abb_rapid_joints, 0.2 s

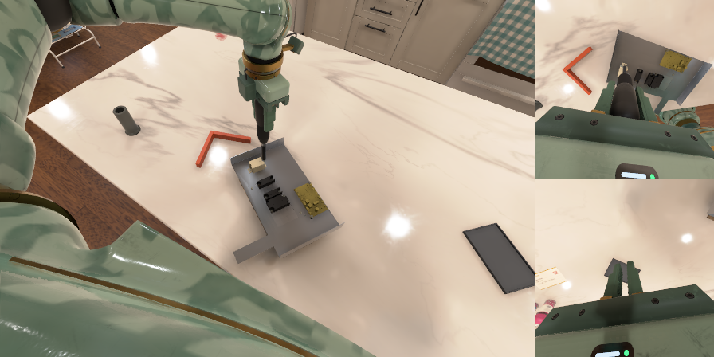R joints 22 71 -8 126 126 -122 88, 368 -357 236, 7 15 -99, 11 98 15, 10. L joints 102 47 -104 105 120 -95 55, 473 228 210, -1 0 -100, -52 -86 0, 34. Torso joints 338. Base. Head 28 58. Camera 127 33 600, 47 25 -85, 47 -88 0
T_ROB_R: MoveAbsJ [21.7,70.9,-7.7,125.8,126.0,-122.4,87.9], vmax, fine, tool0;
T_ROB_R: g_MoveTo 10.2;
T_ROB_L: MoveAbsJ [102.1,46.6,-104.2,104.6,120.0,-95.4,54.8], vmax, fine, tool0;
T_ROB_L: g_MoveTo 34.2;
Set_torso [338.1];
Set_base [0.0,0.0,0.0];
Set_head [28.1,57.9];

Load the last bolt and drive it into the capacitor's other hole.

T_ROB_R: MoveAbsJ [26.0,73.4,-11.4,124.5,130.5,-130.7,80.8], vmax, fine, tool0;
T_ROB_L: MoveAbsJ [101.9,46.6,-104.2,104.5,119.6,-95.1,54.8], vmax, fine, tool0;
T_ROB_L: g_MoveTo 24.6;
Set_head [28.0,57.9];
